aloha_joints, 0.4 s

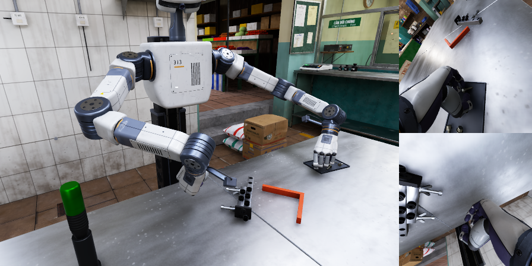R joints 66 36 -79 74 -75 101 -73, 474 -143 73, -60 71 -37, -16 -56 -81, 1, tips 18 35 106, 19 59 108, 7 43 74, -10 40 66, -21 39 60. L joints 41 56 -49 75 99 -62 -65, 554 348 2, 0 1 -100, -40 92 1, 7, tips 17 -31 107, 18 -63 108, 6 -43 74, -10 -40 66, -21 -40 59. Torso joints 661. Camera 1041 -486 474, -81 48 -35, 51 86 -2
[0.715, 0.971, -0.862, 1.316, 1.734, -1.083, -1.143, 0.07, 0.017, -0.031, 0.107, 0.018, -0.063, 0.108, 0.006, -0.043, 0.074, -0.010, -0.040, 0.066, -0.021, -0.040, 0.059, 1.157, 0.626, -1.381, 1.297, -1.303, 1.771, -1.276, 0.01, 0.018, 0.035, 0.106, 0.019, 0.059, 0.108, 0.007, 0.043, 0.074, -0.010, 0.040, 0.066, -0.021, 0.039, 0.060, 0.661]

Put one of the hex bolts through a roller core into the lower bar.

[0.650, 1.046, -0.847, 1.409, 1.704, -0.964, -0.974, 0.07, 0.017, -0.031, 0.107, 0.018, -0.063, 0.108, 0.006, -0.043, 0.074, -0.010, -0.041, 0.066, -0.021, -0.040, 0.059, 1.157, 0.626, -1.381, 1.297, -1.303, 1.771, -1.275, 0.01, 0.017, 0.035, 0.106, 0.018, 0.059, 0.108, 0.007, 0.043, 0.074, -0.010, 0.040, 0.065, -0.021, 0.039, 0.059, 0.661]
